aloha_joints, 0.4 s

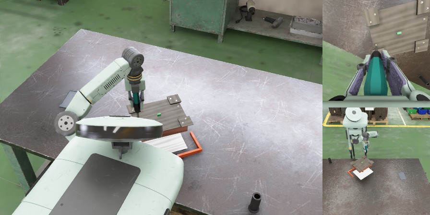R joints -83 112 59 102 60 112 -59, 592 177 337, 0 0 -100, 47 -88 0, 27. Torso joints 617. Base. Camera -468 -399 1448, 67 29 -69, 39 -92 -1
[-1.445, 1.959, 1.036, 1.777, 1.044, 1.963, -1.037, 0.22, 0.617, 0.000, 0.000, 0.000]

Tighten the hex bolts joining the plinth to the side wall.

[-1.445, 1.960, 1.035, 1.775, 1.043, 1.965, -1.036, 0.00, 0.617, 0.000, 0.000, 0.000]
